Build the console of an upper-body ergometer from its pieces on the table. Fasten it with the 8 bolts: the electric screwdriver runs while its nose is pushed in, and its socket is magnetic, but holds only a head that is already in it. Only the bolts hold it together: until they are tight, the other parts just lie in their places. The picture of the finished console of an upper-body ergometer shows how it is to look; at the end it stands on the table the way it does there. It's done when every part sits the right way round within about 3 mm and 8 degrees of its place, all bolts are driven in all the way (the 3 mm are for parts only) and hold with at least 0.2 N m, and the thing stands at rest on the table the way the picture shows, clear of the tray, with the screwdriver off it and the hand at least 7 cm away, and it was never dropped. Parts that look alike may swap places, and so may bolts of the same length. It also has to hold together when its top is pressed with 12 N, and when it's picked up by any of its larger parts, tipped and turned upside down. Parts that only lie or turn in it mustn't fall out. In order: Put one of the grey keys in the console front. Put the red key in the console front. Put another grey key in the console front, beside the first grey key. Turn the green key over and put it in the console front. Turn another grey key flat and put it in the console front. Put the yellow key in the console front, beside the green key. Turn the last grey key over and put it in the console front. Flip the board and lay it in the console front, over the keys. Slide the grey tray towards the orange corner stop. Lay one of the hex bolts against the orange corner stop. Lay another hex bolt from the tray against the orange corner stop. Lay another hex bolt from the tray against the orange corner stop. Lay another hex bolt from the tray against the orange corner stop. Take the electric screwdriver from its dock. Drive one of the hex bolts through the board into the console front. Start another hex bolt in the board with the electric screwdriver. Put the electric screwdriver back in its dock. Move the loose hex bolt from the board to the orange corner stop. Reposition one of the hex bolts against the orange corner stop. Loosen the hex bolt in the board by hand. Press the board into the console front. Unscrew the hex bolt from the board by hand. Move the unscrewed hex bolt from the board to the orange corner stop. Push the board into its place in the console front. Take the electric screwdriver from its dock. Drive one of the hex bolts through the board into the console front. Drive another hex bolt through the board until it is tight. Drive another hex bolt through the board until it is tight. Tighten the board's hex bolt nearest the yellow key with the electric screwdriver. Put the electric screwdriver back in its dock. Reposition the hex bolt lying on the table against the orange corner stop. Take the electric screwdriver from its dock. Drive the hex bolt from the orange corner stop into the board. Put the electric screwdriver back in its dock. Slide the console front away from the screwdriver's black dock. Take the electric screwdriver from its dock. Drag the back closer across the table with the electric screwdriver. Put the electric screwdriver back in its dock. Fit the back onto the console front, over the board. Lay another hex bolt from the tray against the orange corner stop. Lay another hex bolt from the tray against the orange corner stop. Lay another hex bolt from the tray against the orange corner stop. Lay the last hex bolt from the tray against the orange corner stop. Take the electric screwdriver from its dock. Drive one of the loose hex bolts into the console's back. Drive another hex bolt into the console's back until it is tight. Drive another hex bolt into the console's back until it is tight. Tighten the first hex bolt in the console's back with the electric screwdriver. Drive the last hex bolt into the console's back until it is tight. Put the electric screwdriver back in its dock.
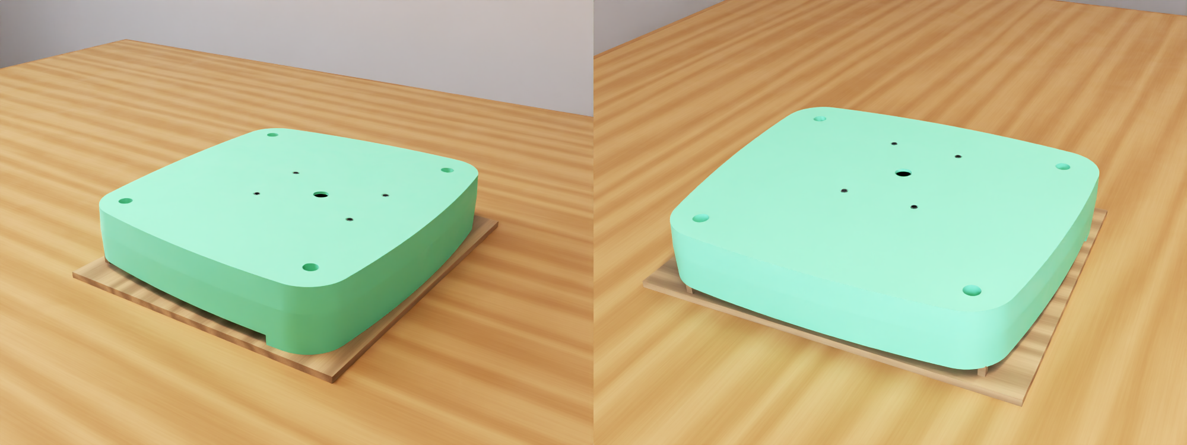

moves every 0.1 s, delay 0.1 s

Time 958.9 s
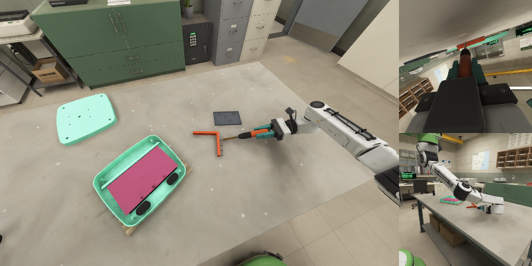C556 R567635340404529496500486401030e619578267 E480556

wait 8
R500500500
R500501500
R500501500
R500501499
R500501499
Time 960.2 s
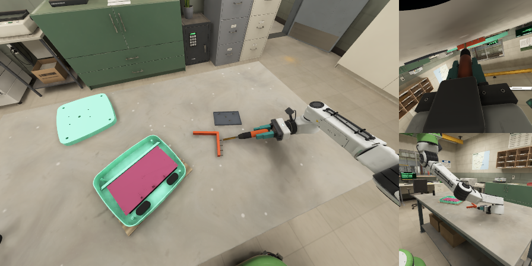C556 R567636340404529496500486401030e619578267 E480556

R500502499
R500502500
R500499500500500500500
hold
hold
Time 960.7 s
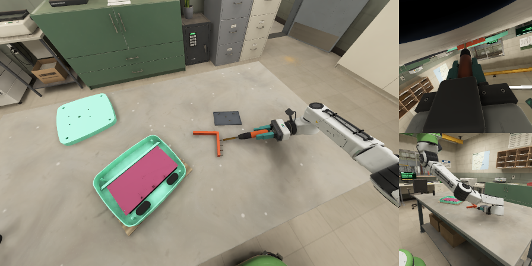C556 R567636340404528496500486401030e618579267 E480556

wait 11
R499500500
R498500500
R497501500499500499500
R497501500
R497501500
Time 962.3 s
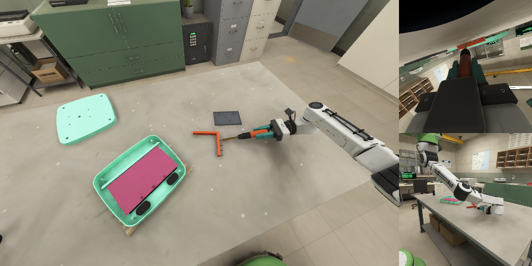C556 R566636340404528496500485401030e618579267 E480556

R496501500
R495500500
R496500500
R496500500
R497501500
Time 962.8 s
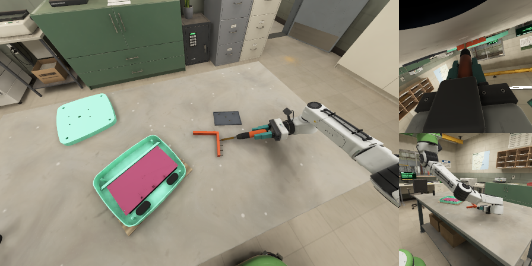C556 R565636340404528495500485401030e618579267 E480556

R497501500
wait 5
R498500500
R501499500
R506498500
R512497500
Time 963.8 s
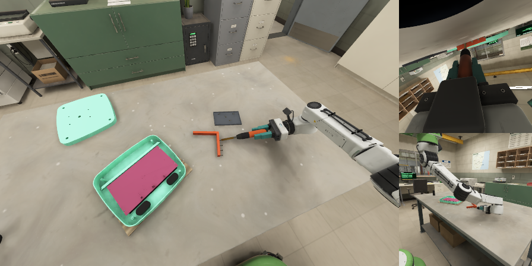C556 R565636340404528495500485401030e618579267 E480556

R517495501
R516495501
R513496500
R507497499
R503498500500500501500
